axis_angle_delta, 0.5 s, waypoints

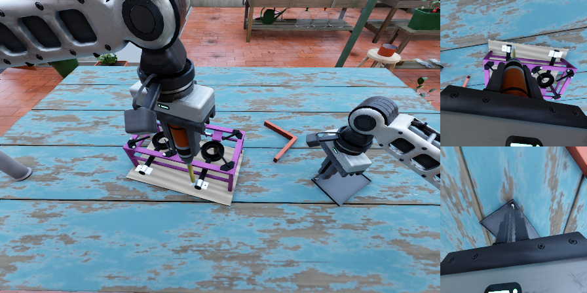R 384 -297 40, 0 -1 -100, 99 15 0, 7. L 336 67 218, 0 0 -100, 39 92 0, 34. Base. Head 0 50. Camera 117 0 474, 64 0 -76, 0 -100 0

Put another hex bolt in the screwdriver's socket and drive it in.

right position: 0.0 0.0 0.0; gripper: 0.9
left position: 0.0 0.0 -0.6; gripper: 2.4
base: 0.0 0.0 0.0
